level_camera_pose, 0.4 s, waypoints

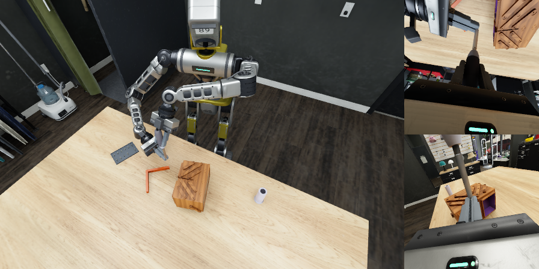R -207 805 506, 71 10 -70, -70 0 -71, 2. L -201 666 497, -30 85 -44, 83 0 -56, 29. Base. Camera 1000, -3 78 62, 100 3 0
R448701376571510430430500429002 L450667374470585456583500444029 B500500500

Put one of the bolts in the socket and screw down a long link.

R448703376571509430430500429000 L450668374470585457583500444020
